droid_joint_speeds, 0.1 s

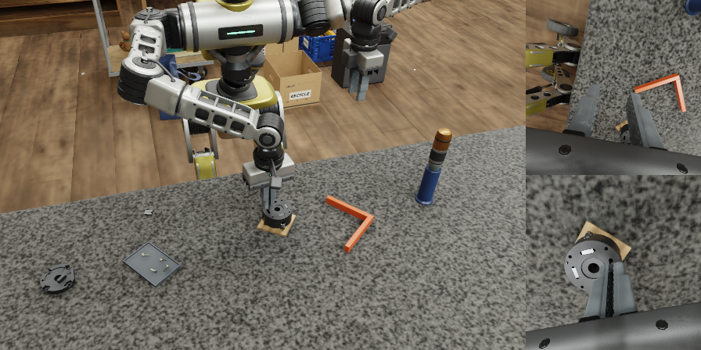R joints 94 12 -110 83 -83 71 -120, 463 -16 82, 0 0 -100, 15 -99 0, 4. L joints 139 65 -120 129 -65 91 153, 315 251 268, 0 1 -100, 100 9 0, 31. Torso joints 373. Base. Camera 1242 -236 842, -74 20 -64, 25 97 1

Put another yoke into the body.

[-0.03, 0.14, 0.02, 0.18, -0.07, -0.18, 0.05, 1.00, 0.00, -0.01, 0.00, 0.00, 0.00, 0.00, 0.01, 0.71, 0.000, 0.000, 0.000, 0.00]
